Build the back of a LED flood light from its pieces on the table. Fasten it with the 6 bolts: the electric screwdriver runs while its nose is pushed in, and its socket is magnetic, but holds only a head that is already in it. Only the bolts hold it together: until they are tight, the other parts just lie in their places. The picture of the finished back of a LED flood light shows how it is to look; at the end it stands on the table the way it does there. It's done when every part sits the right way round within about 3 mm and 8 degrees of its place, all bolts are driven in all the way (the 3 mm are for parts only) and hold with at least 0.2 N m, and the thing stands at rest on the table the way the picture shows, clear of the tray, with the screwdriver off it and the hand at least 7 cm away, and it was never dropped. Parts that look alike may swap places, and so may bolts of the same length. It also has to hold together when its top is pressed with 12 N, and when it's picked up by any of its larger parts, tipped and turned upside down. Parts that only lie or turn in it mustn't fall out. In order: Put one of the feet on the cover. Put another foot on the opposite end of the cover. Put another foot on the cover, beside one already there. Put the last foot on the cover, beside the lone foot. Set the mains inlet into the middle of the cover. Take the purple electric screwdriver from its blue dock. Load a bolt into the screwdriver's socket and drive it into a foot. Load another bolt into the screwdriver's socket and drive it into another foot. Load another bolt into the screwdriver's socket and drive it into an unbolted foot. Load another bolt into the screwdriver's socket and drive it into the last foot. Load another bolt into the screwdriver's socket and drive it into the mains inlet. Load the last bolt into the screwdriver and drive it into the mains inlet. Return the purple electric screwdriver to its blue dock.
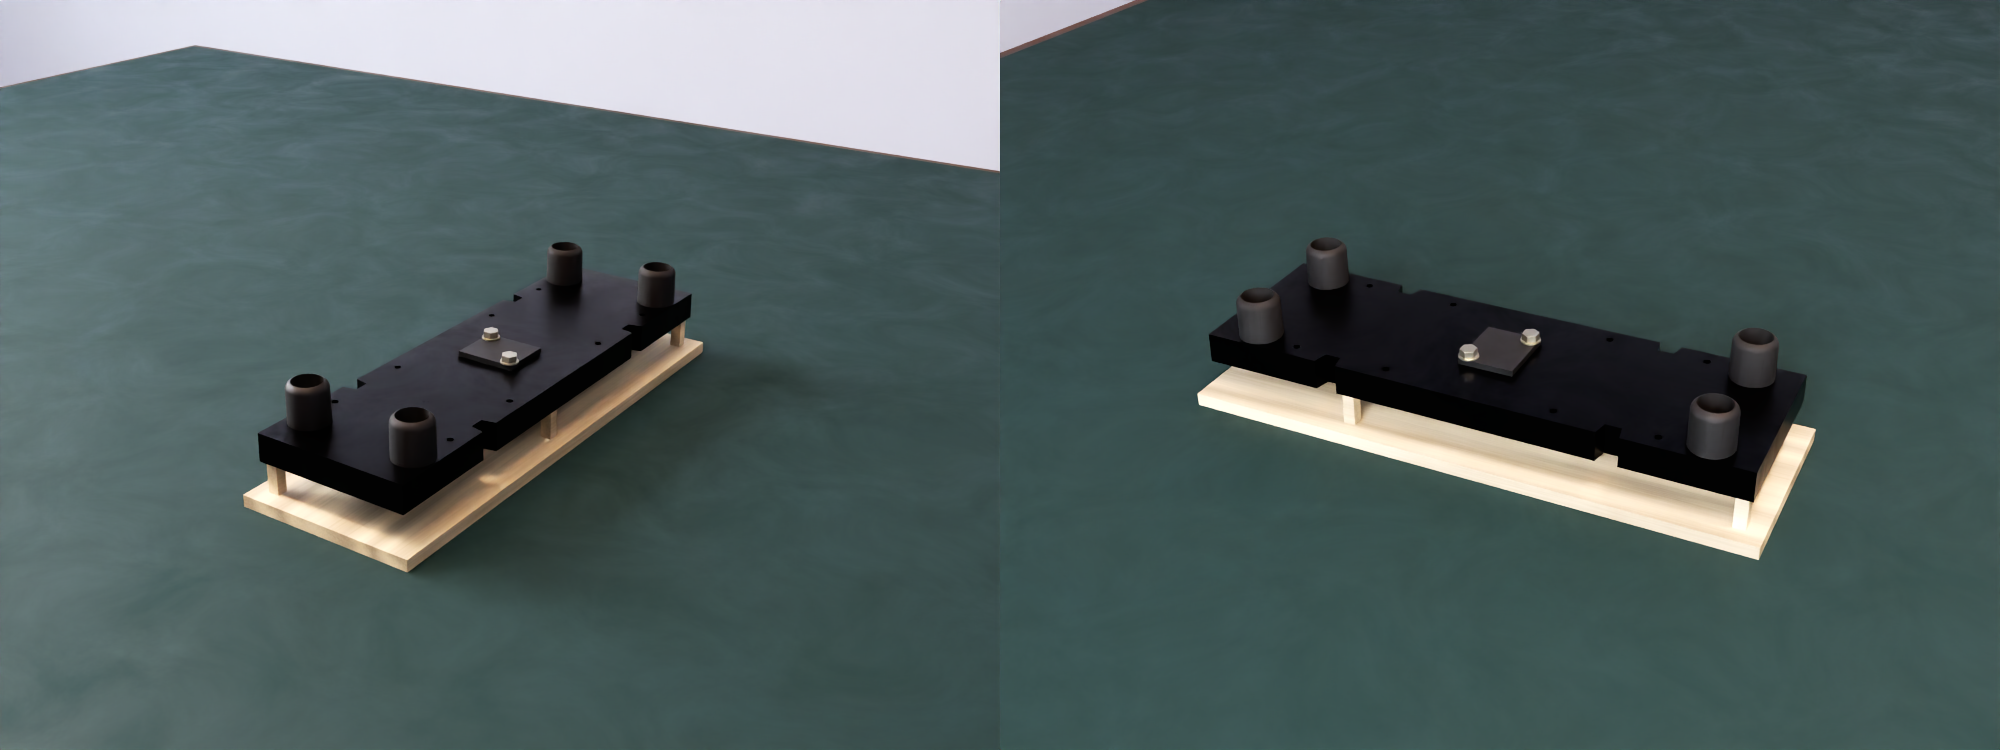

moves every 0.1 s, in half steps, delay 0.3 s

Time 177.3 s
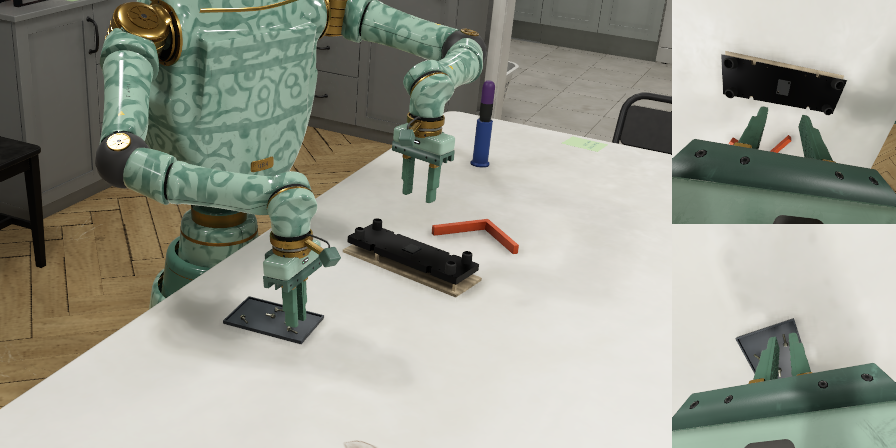C525 R490706596509600496454500411015e418644619 L545674670500600499424501565044e570623738

L524432567500506500500
L525444574502506501500
L529458584502506501500
L531470589502506501505
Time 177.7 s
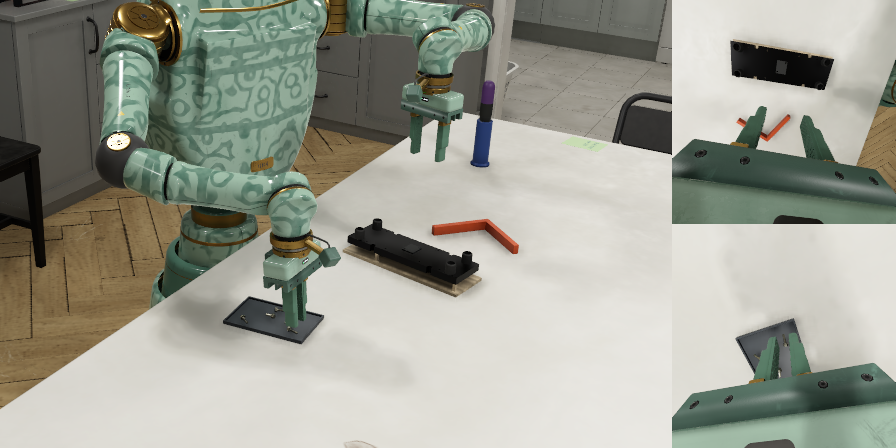C525 R491706596509600496454500411015e418644619 L549657679500600499426501567048e574611746

L534480594502506501500
L533486596502506501500
L533492596502506501497
L533496596502506501500
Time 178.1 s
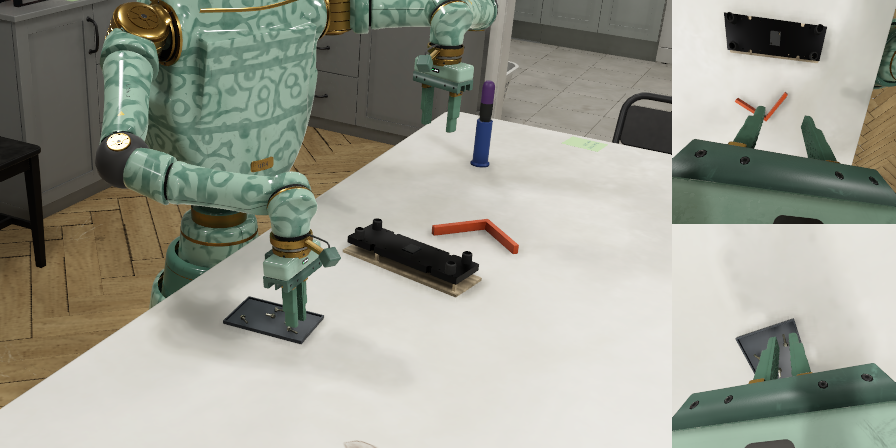C525 R490706596509600496454500411015e418644619 L555649697500600499429501571053e577605762

L535498596502506501500
L537498597502506501500
L536500599502506501500
L536500599502506501500
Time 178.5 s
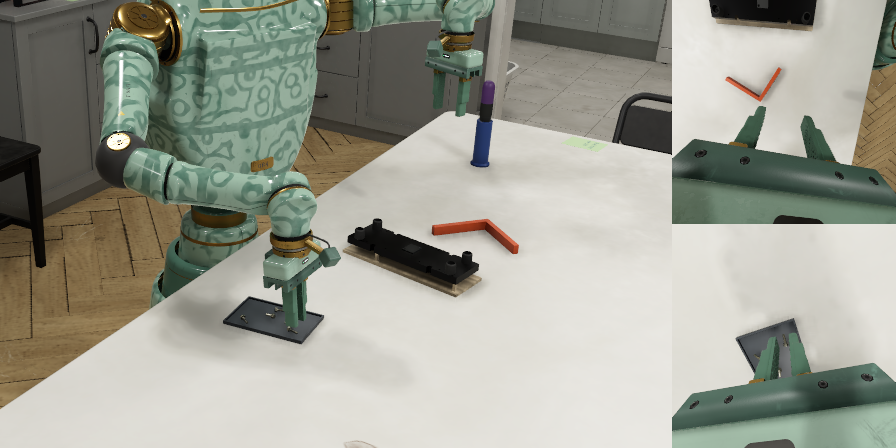C525 R491706596509600496454500411015e418644619 L562647716500600499432501574050e577606783

L535500596503506499500
L535500594503506499500
L537502597502506501500
L536502599500504500500
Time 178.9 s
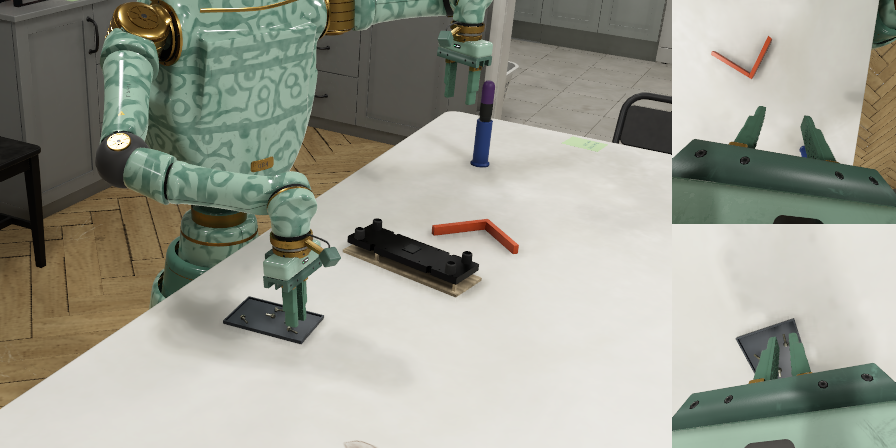C525 R491706596509600496454500411015e418644619 L570647736500600499435500576050e570608804

L534500598500504500500
L533500596503506499500
L535502594503506499500
L534502594500506500500
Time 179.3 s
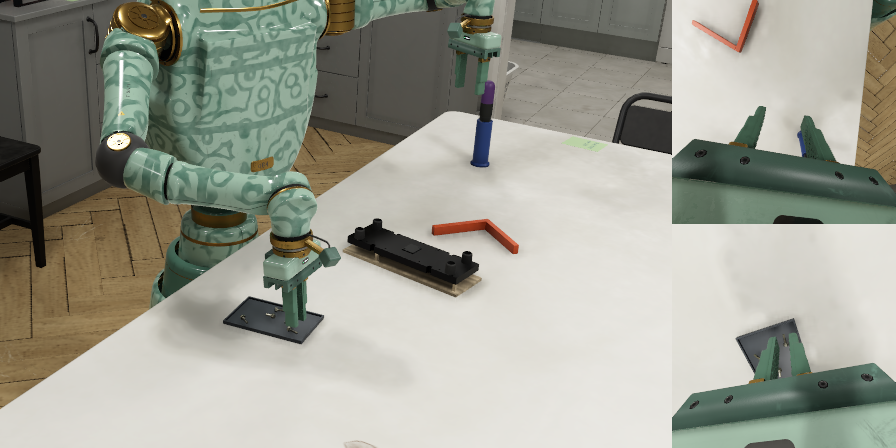C525 R491706596509600496454500411015e418644619 L577648756500600499438501579050e559609822

L535502596500506500500e451512538
Re501506503 L535500594
L536500593503504499500
L534500592503504499500
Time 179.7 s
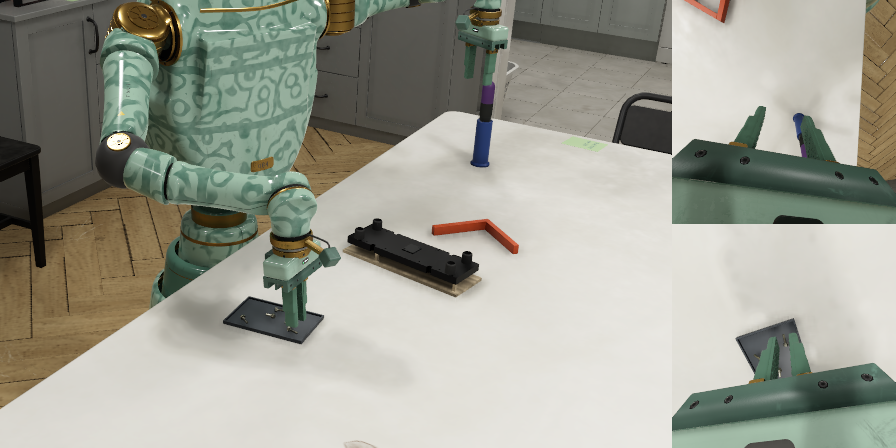C525 R491706596509600496454500411015e418644619 L584648776500600499442501581050e547609833

L533498589501504498500
L529502588
L525504570
L518502546
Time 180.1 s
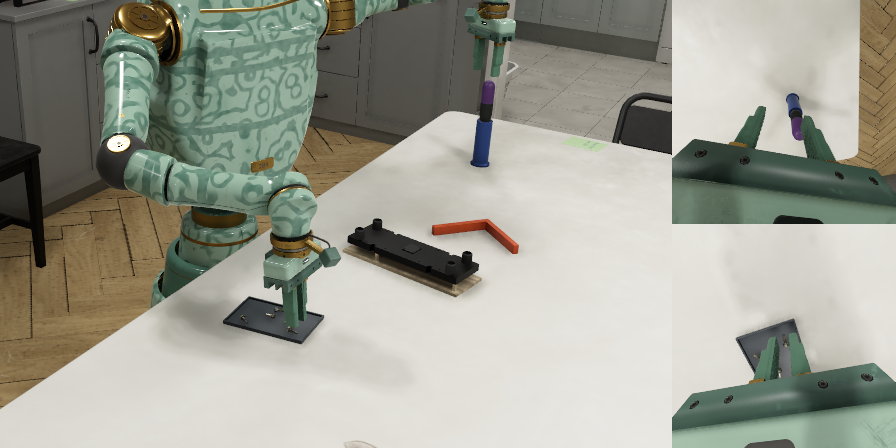C525 R491706596509600496454500411015e418645619 L592648795500600499445500583050e539613838

L511500525
hold
hold
hold
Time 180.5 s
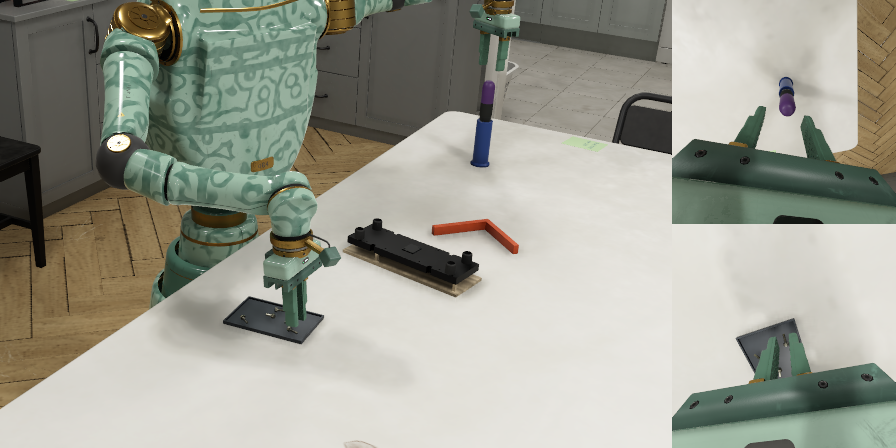C525 R491706596509600496454500411015e418645619 L596649808500600499445501584050e535614840

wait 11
L499500502
hold
hold
hold
hold
hold
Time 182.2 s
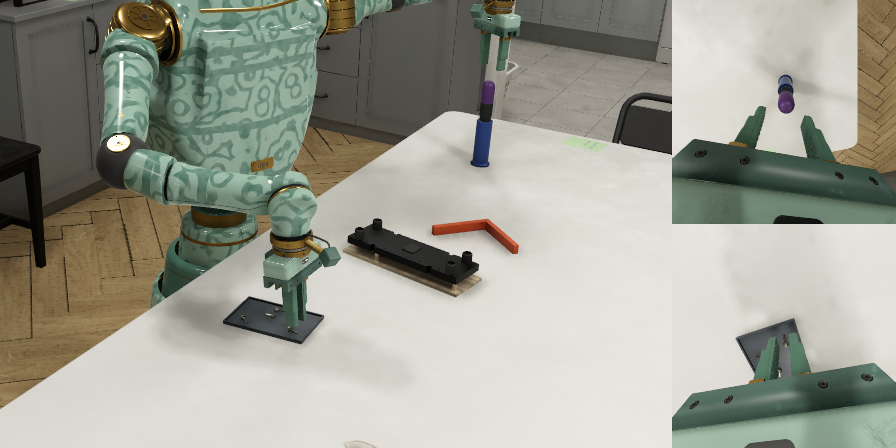C525 R491706596509600496454500411015e418645619 L597649808500600500445501584050e535614840

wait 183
L498502499
L497510501
R500500500500500500503 L499526504
R500504500 L501542504e496526501
R502510501500500500492 L500556506
R502518501 L499564504
R501520503 L499568504
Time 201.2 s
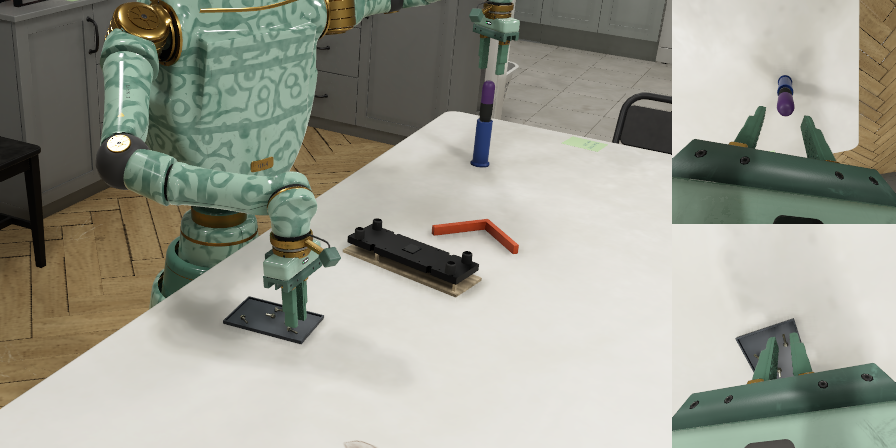C525 R491706596509600496454500411019e418645619 L596653809500600500445501584050e535615841

R499520502 L497568503e492532499
R502514501e502506505 L497562501
R500510500 L498552499e494526498
Re504496508 L500536500
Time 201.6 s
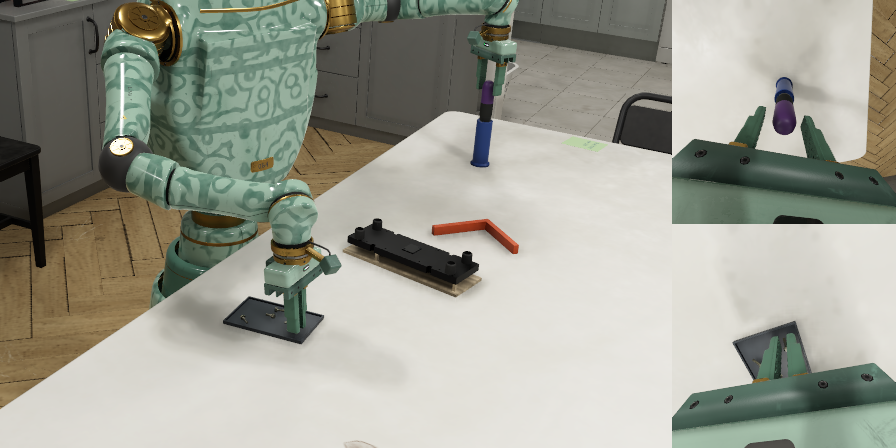C525 R491709596509600496454500411010e418646620 L596666810500600500445500584050e533621841

R497508503 L497524501e499518497
R501502498 L498490499500500500500
R500500500 L497484501
hold
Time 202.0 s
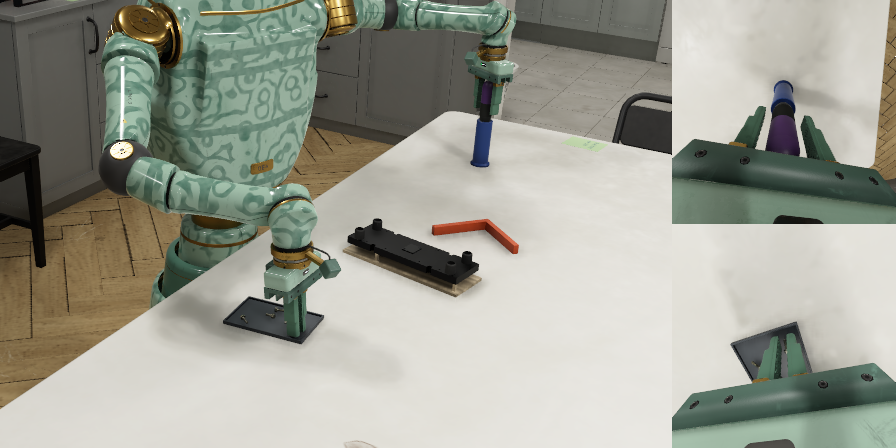C525 R491711596509600495454500411010e419648620 L596678810500600500445500584050e532626840

hold
L500500500
hold
hold
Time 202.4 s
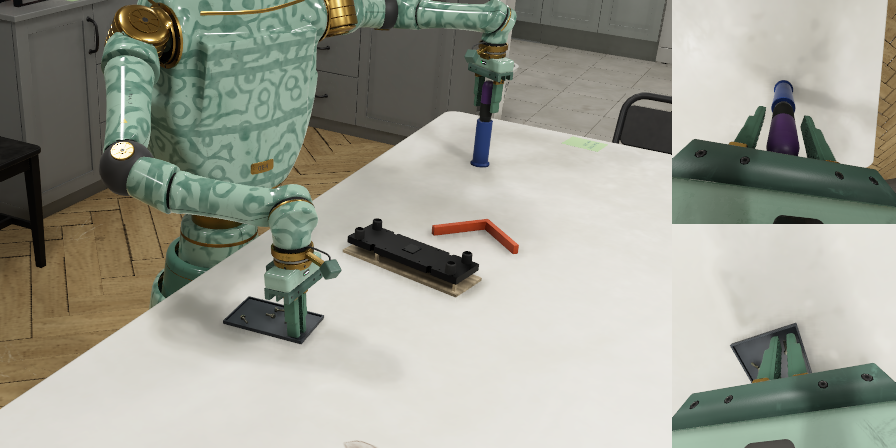C525 R491711596509600496454500411010e419648620 L596675810500600500445500584050e532626841

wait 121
L500502500
L500504500
L500506500
L498508499
L498508499
hold
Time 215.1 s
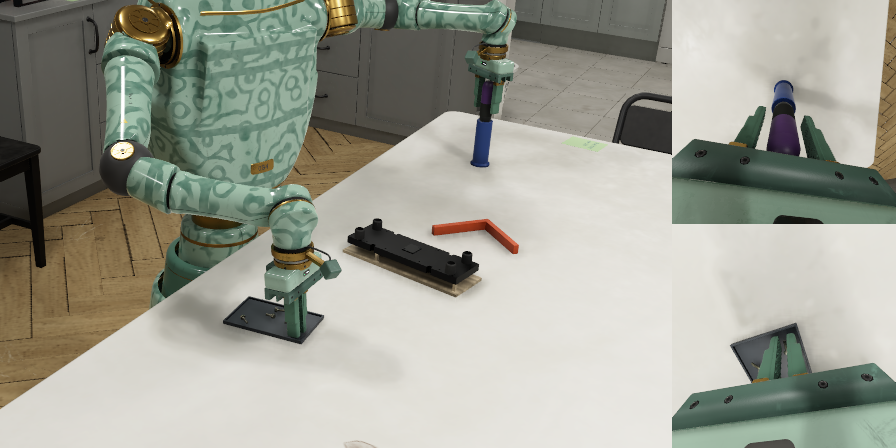C525 R491711596509600496454500411010e419648620 L596676810500600500445500584050e532626840

hold
R500500500500500500490 L499500502500500500460
L499500502500500500460
L500500500500500500461
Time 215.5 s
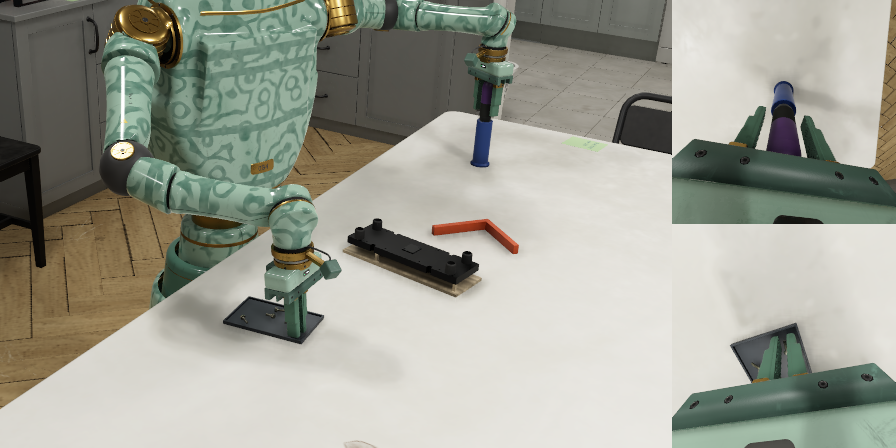C525 R491711596509600496454500411010e419648620 L596678809500600500445500584050e532626840

hold
hold
hold
hold
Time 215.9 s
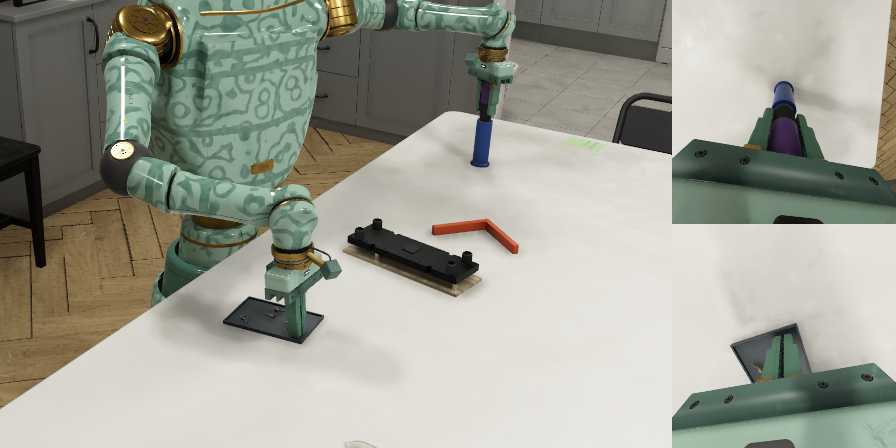C525 R491711596508600496454500411003e419648620 L596678809500600500445500584031e532626840

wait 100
L499496502
R500496500 L499492502
R500490500 L499474502
R499482502501502498500 L500450500
R504476506503506497500 L498426499e508474501
R513476511506510496500 L498408499
R523476520511516493500 L498400499
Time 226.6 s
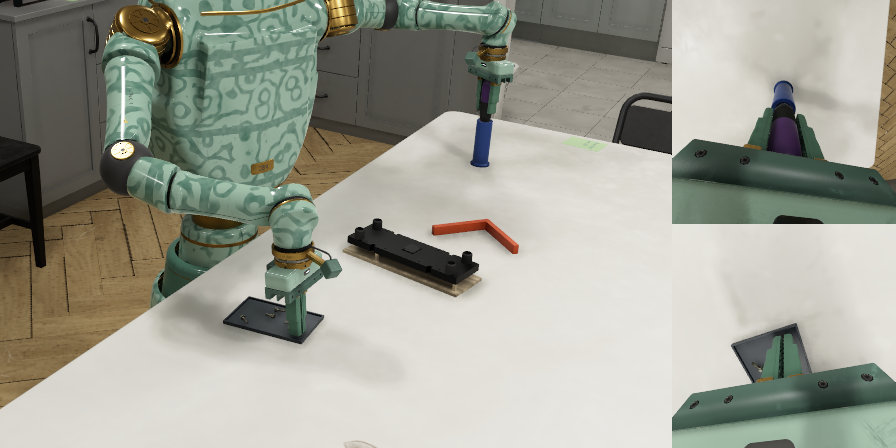C525 R491710596508600496454500411003e419648620 L596676810500600500445500583031e532626841

R530484531516522491500 L499400497e516458497
R538486536519528487500e509510499 L493410485
R543490542522532484500 L483432464e508456496
R545492547526534486500 L469460441
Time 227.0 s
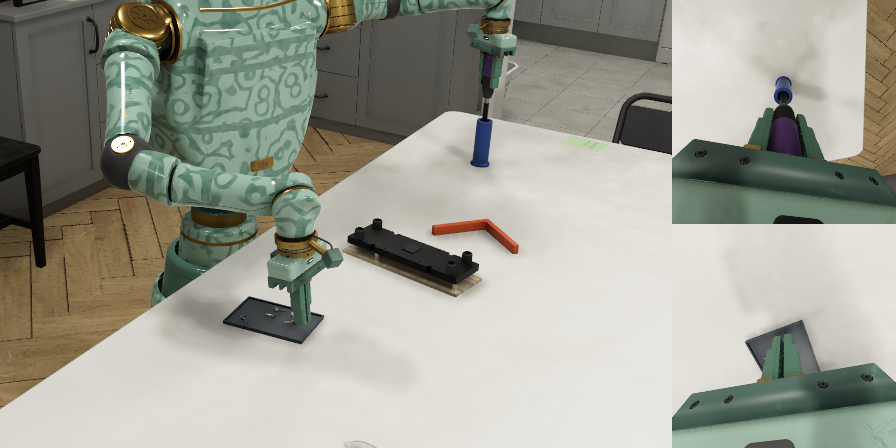C525 R494706599511599499448505415003e419646620 L596658810500600500445500584030e533618841

R545486547528536486500 L458478420
R544490551528536486500 L448492410
R539490552527534488500 L446498405
R539490553529532489500 L447498402
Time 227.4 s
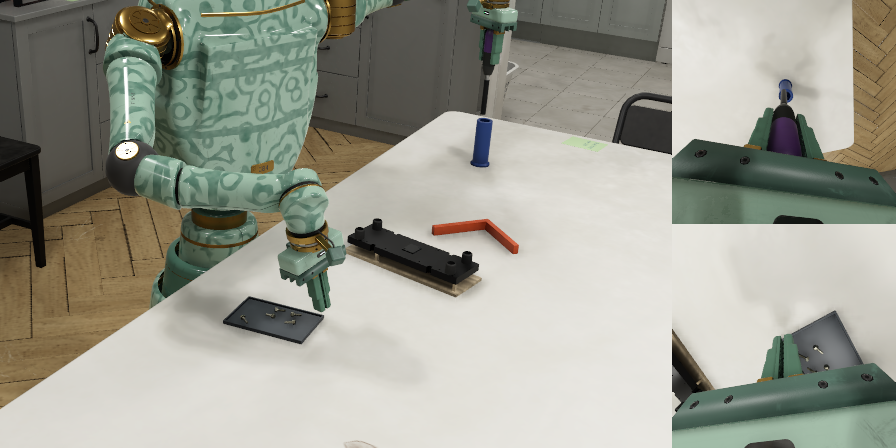C525 R502704607522597511432523430003e422648620 L593644803500600500445500584030e535610840

R536490555530532491500 L447500402e542496476
R534490556532532492500 L447502402
R531486557534532493500 L449502402
R529490558535530495500 L448502404
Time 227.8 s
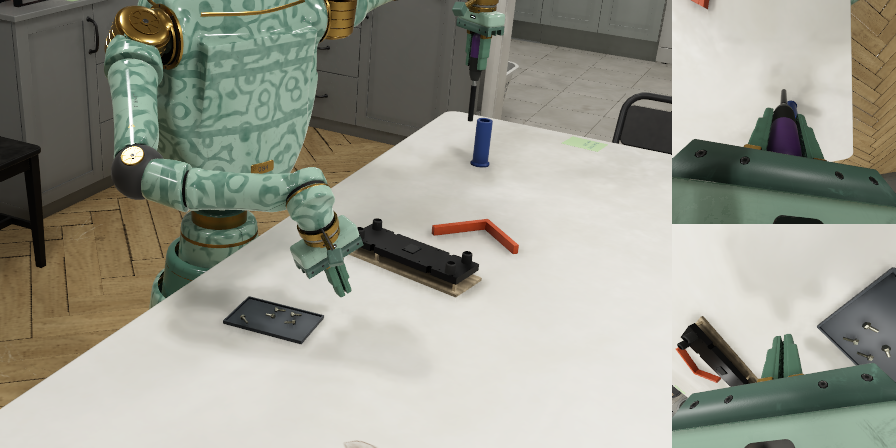C525 R511702619534591523420541456003e423651622 L582643784500600501445500584030e539606838

R527488558535530495500 L446500403
R524488561535528495500 L446500403
R521488562535528495500 L446500403
R519488561539526498500 L446500403
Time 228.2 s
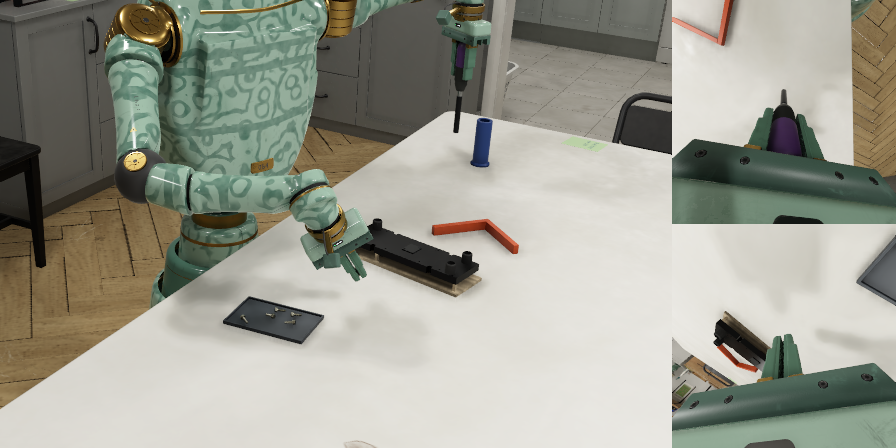C525 R518699631544583535415551486003e424654625 L572644764500600500445500584030e550606830

R517488563540524501500 L446500403e567520390
R514488564538522500500 L448500404
R512488565540522501500 L446498403
R510486565542522502500 L446498403
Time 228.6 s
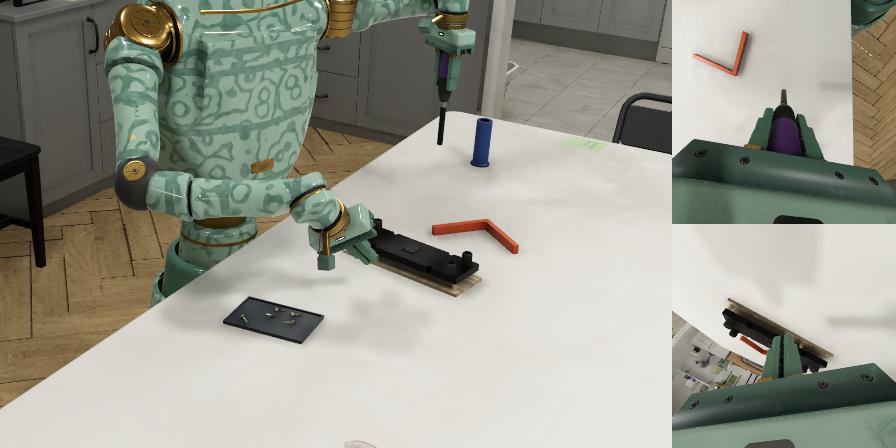C525 R523697643553573544416553514003e422659628 L562644746500600500445500584030e566610812

R508486562542520502500 L448498404
R506486563542518502500 L448500406
R503486565543518504500 L448500404
R500488563543516504500 L448498404
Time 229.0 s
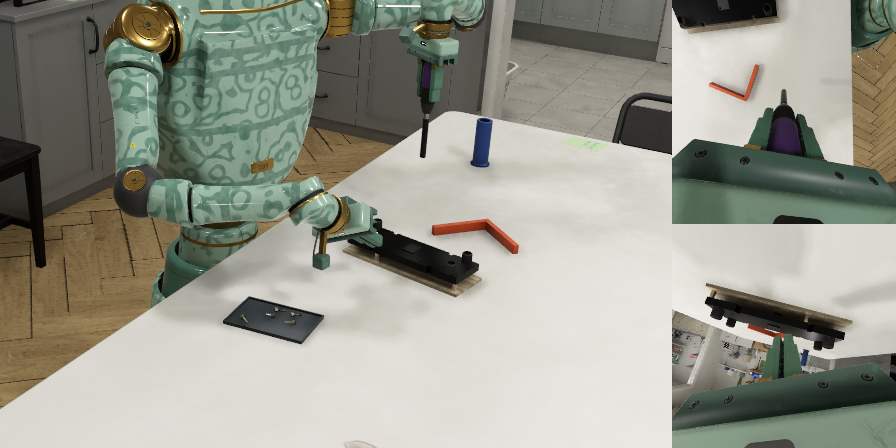C525 R526694658561557554421542545003e421664632 L550645724500600501445499584030e576612787

R499488559541512503500 L449498407
R498488554537510504500 L449498407e478500391
R499488546532508505500 L451498409
R498492535525506502500 L457498422
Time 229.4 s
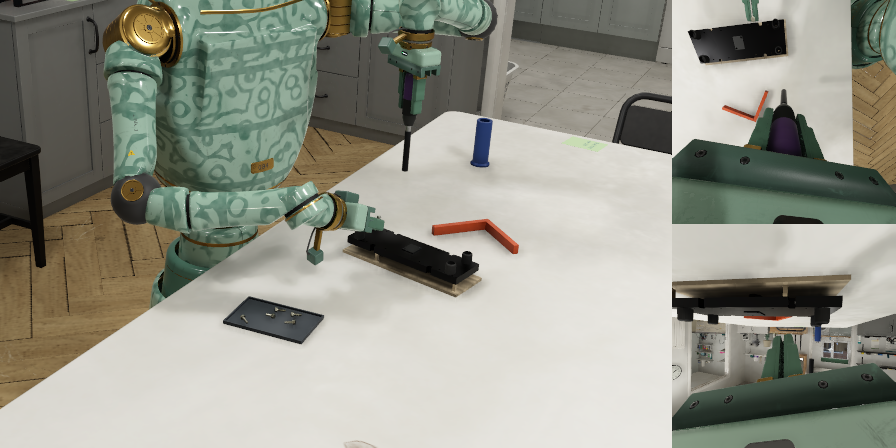C525 R527691671567541561427523565003e418670638 L539645704500600501445499584030e578610761

R500494523518504502500 L469498443
R499496515510502501500 L482498466
hold
L499498497
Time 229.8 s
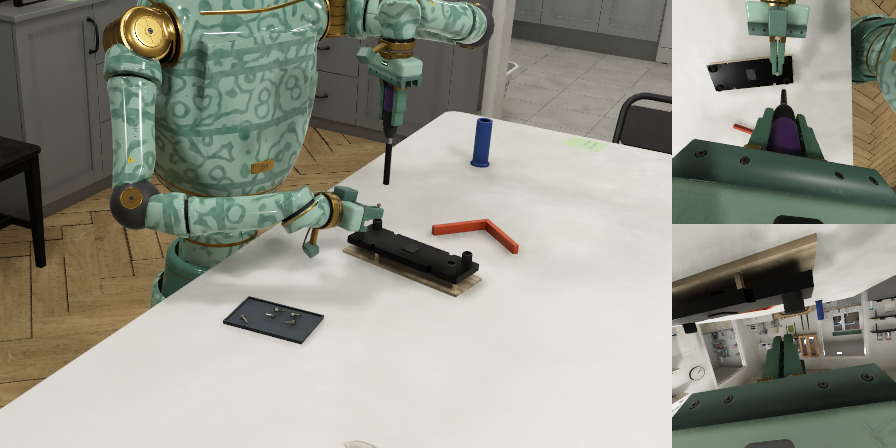C525 R528689681570528565431504572003e416674643 L529645686500600501445499584030e572610740

R499500502
hold
hold
hold
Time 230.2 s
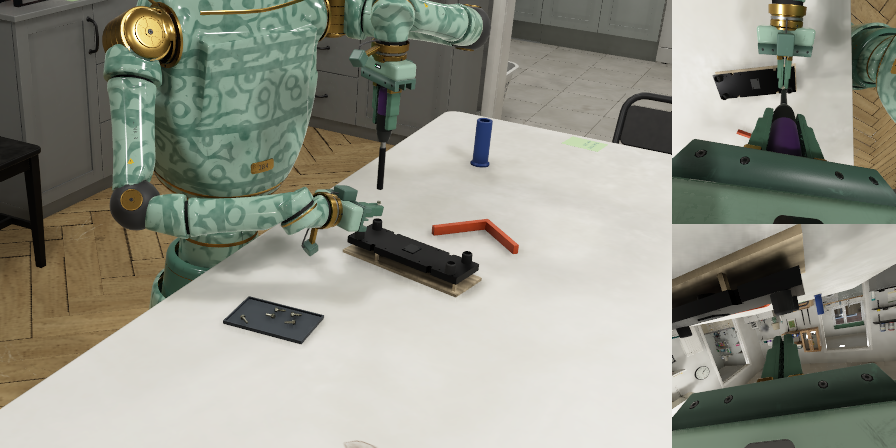C525 R528688682571526566432501573003e416675644 L527645681500600500445500584030e570610736

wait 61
L500500500
L499510497
L499518497
L498520499
L499518502
L499516502
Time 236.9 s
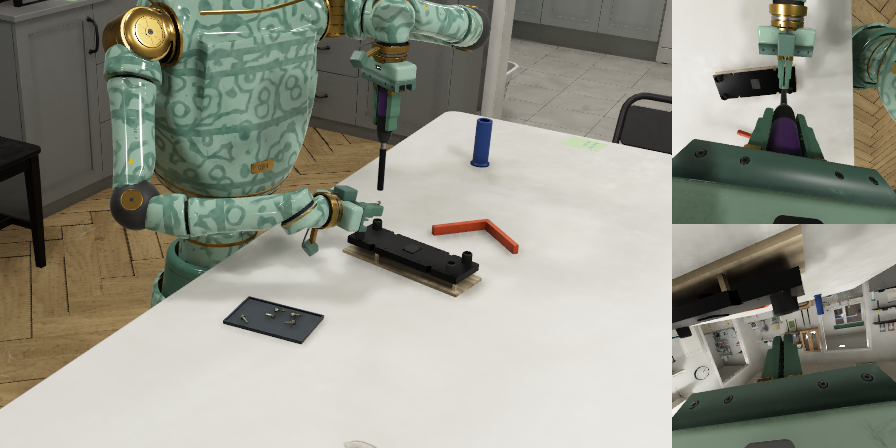C525 R528689683571526566432501573003e416675644 L527646681500600500445500584030e570610736

L499510502
L498506499e499514497
L498504499
L500502500
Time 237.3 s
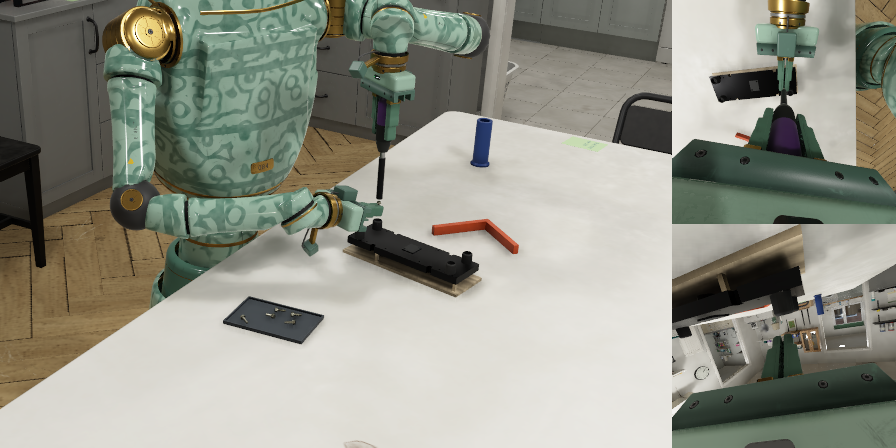C525 R528689683571526566432501573003e416675644 L527651681500600500445500584030e570614736

R500496500 L499500502
hold
hold
hold
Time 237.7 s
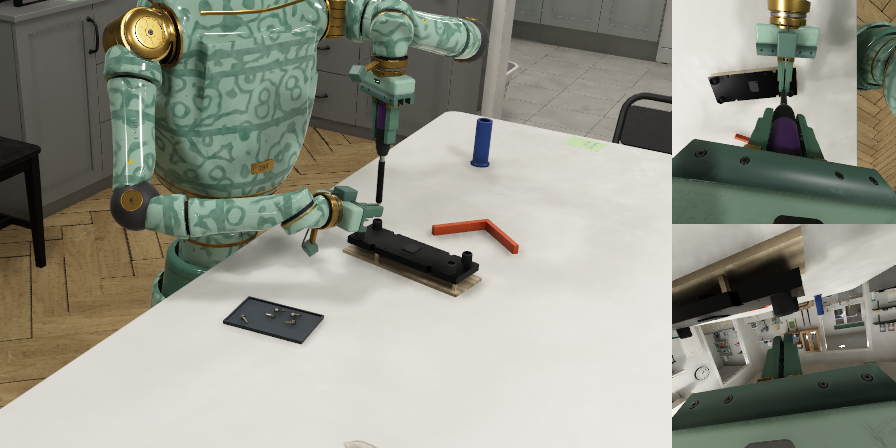C525 R528689682571526566432501573003e416675644 L527652681500600500445500584030e570616736

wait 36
L499502502
hold
L499504502500478500500
L500504500500446500500
L500502500500424500500
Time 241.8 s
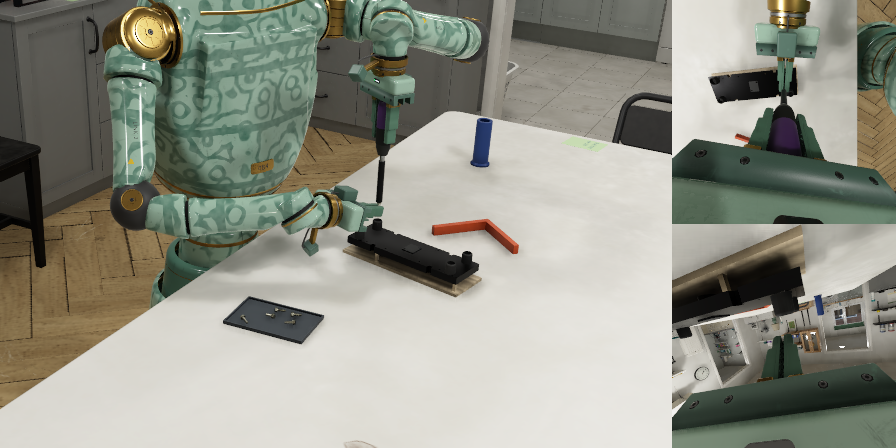C525 R528689682571526566432501573003e416675644 L527652681500600500445500584030e570616736

L500502500500416500500e502472505
L499502502500414500500
L499502502500414500500
L500500500500414500500e501472504
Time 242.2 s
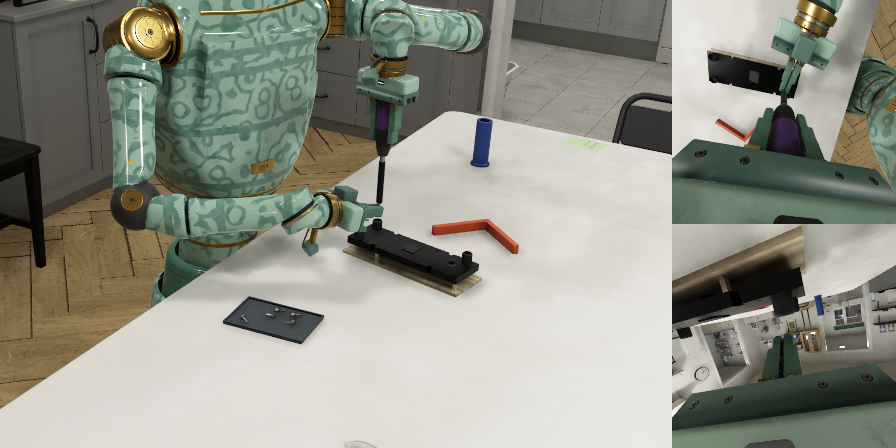C525 R528689682571526566432501573002e416675644 L527652680500600500417500556030e571612737

R497498501 L500498500500414500500
L500498500500414500500
L499498502500414500500
L499498502498436499500
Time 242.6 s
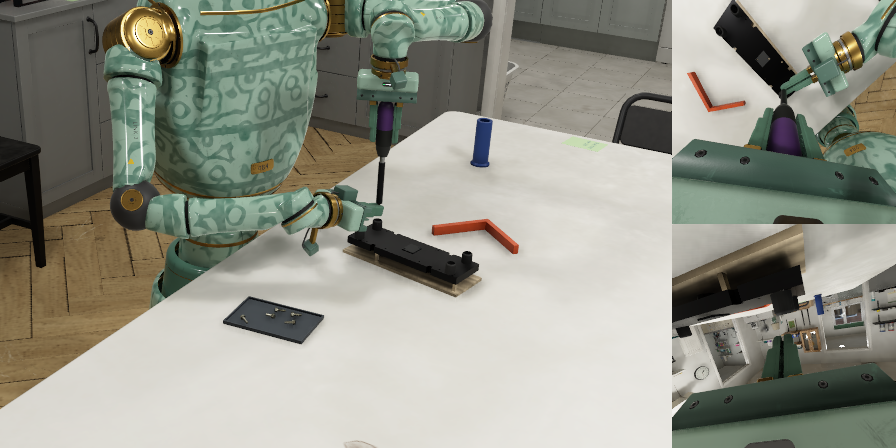C525 R528688682571526566432501573003e416675644 L527653680500600500400500498030e571606738

L499498502498470499500
hold
L500498500500500500500
hold
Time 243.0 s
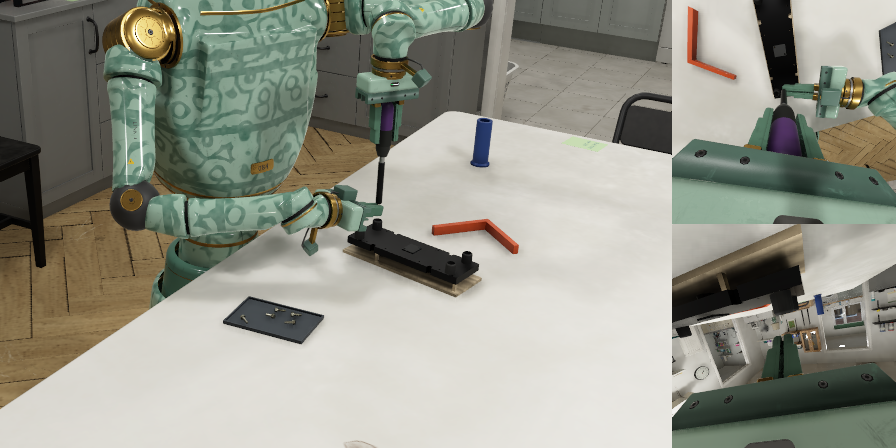C525 R528688682571526566432501573002e416675644 L527653680500600500414500448030e570599739

hold
hold
hold
hold
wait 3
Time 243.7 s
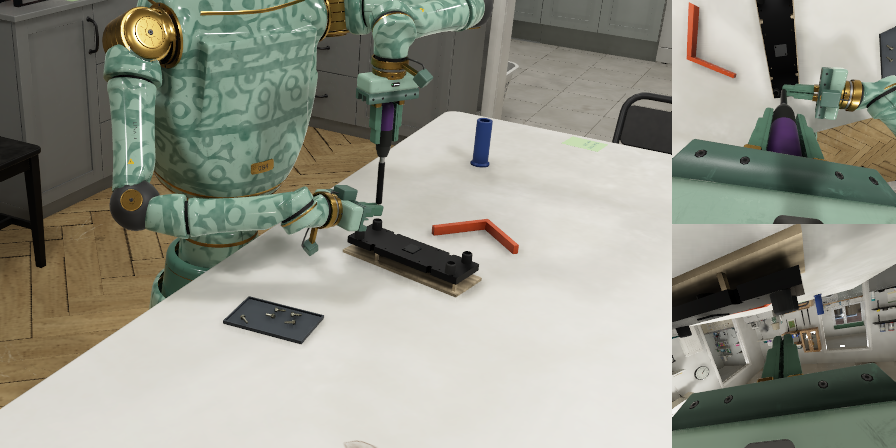C525 R528688682571526566432501573002e416675644 L527653680500600500415500448030e570599739

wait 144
R499500502500502500518
hold
R500500500500500500500
hold
R495498496 L500492500
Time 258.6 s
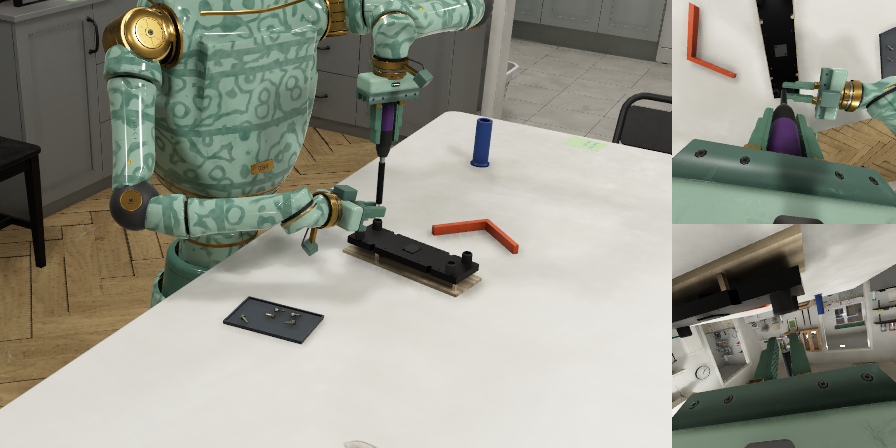C525 R528689683571526565432501574020e416676644 L528653680500600500415500448030e570599739

R486494491 L499484502
R479492482494498498500 L498480506
R474492470483494494500 L499482515
R476496464467490491503 L500494525
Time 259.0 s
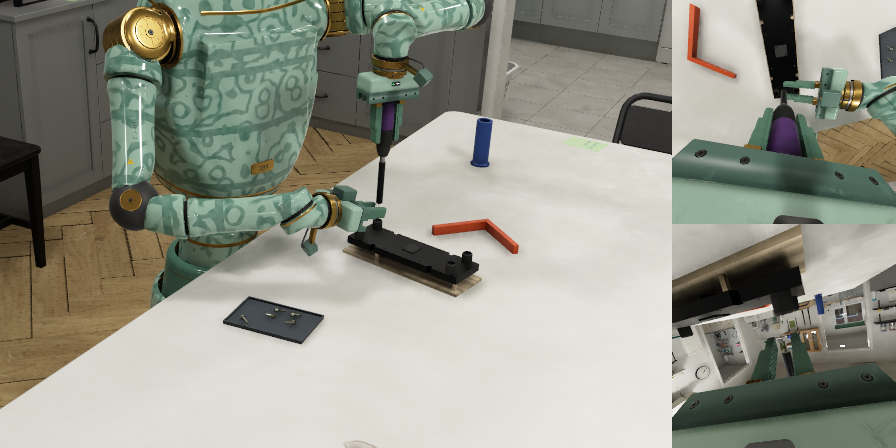C525 R527688682571526565432501574020e416675644 L528652680500600500415500448030e570599739

R483502463452482486500e498480474 L501514534e513516523
R491506463441476482500 L501532534
R497508465435472480496 L503540522
R498508463435468480495 L501538511
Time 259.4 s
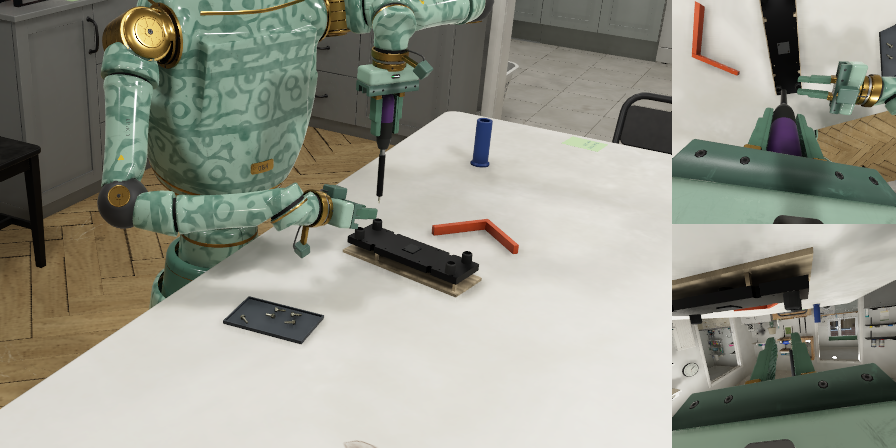C525 R522688675569533564429516569023e412673640 L528650683500600500415500448030e571596741

R496508463437464481500 L498530506
R496508463439460481500 L497524503
R495508465441458482500 L499520502
R493508466442456484500 L500516500
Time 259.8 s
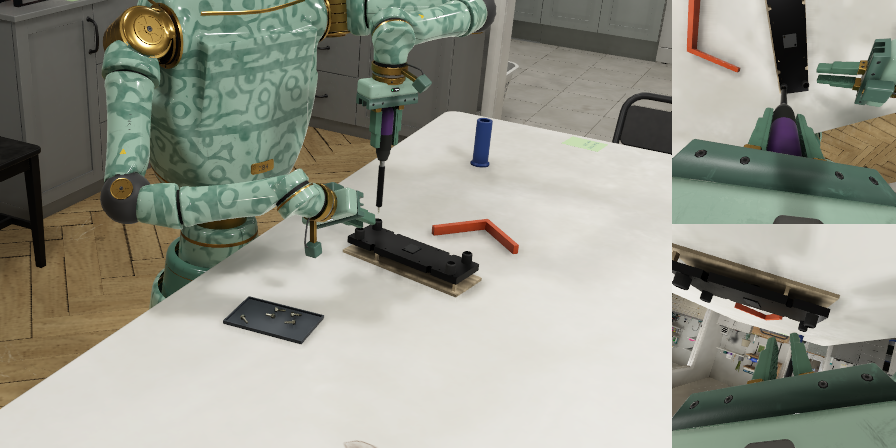C525 R521690667562552559423552536018e415668634 L528658687500600500415500448030e573602745

R491508465446454486500 L500510500
R491506463448450484503 L498504499
R491506463450448485500
R489504465451446488495
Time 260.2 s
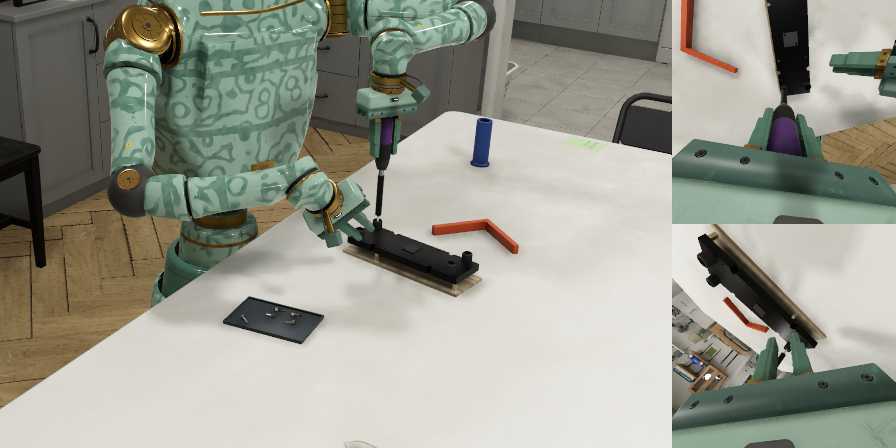C525 R520693659553568551427567486018e419662630 L528663687500600500415500448030e574606745

R489504465453444488500
R489506465457442490500
R487506464459440490500e518486496
R485504463459436490500 L499498502
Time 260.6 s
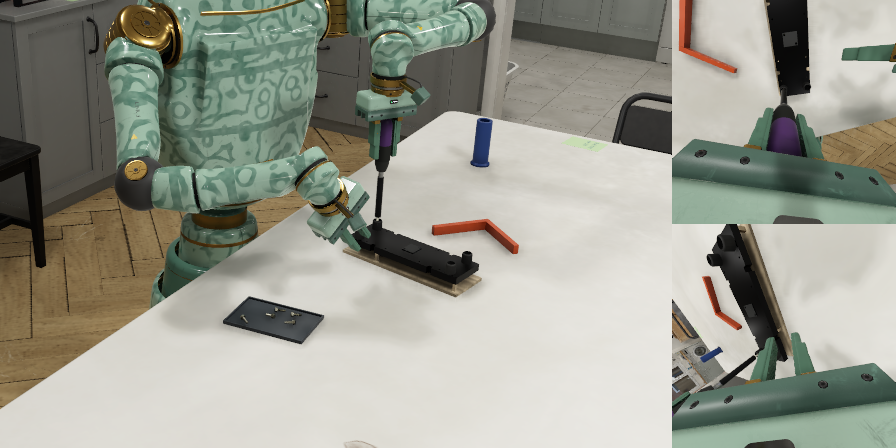C525 R518694651543580543449560439016e423657627 L528663687500600500415500448030e574606744

R483504463461432491500
R482504460462430493500
R482504460464426494500
R481504462468424495500
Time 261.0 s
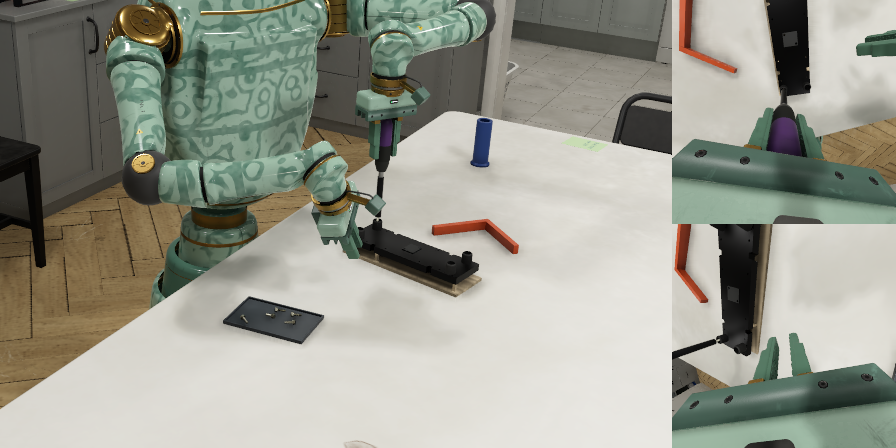C525 R516695642532588534489540409016e427654625 L528663687500600500415500448030e574606744

R479504463470424494500
R479504463472424495500
R477504463475422498500
R476504464479422499500e508498501
